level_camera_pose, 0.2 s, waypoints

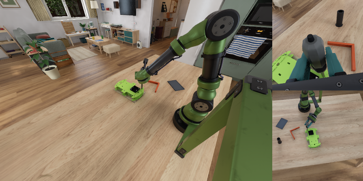R 47 367 578, 7 49 87, 100 -2 -7, 36. Camera 553, 0 67 74, 100 0 0
R512592394507549587600498493036

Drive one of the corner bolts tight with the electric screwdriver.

R512594395507550587600498493000
